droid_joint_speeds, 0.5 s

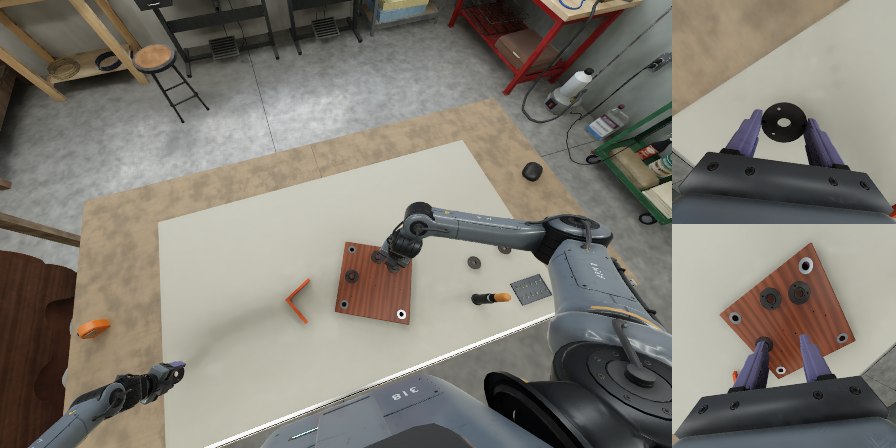R joints 41 53 -77 111 -72 -36 9, 320 -250 230, 0 0 -100, -77 -64 -1, 44. L joints 16 69 -84 66 -22 2 -43, 185 606 69, 0 1 -100, 77 -64 0, 60. Torso joints 676. Base. Camera 213 -17 1023, 35 -11 -93, -30 -95 0

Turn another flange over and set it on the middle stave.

[-0.01, 0.01, 0.01, 0.00, 0.03, 0.02, -0.03, 0.57, 0.00, 0.03, 0.01, 0.05, -0.01, 0.00, 0.01, 0.41, 0.000, 0.000, 0.000, 0.000]
